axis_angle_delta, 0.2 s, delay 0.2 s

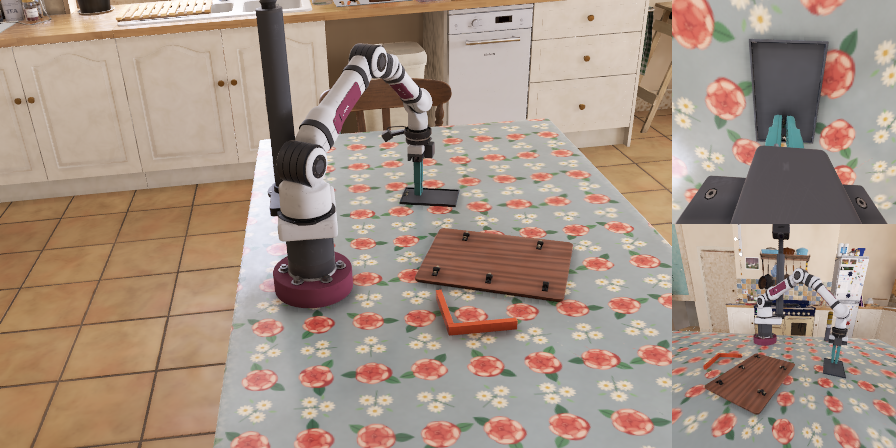R 289 409 23, 0 1 -100, -35 -94 -1, 6. Camera 45 -1306 819, 1 89 -46, 100 -4 -7

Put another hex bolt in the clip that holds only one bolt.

position: 0.4 -0.4 -0.6; rotation: 0.00 0.02 -1.00 3.5; gripper: 0.0
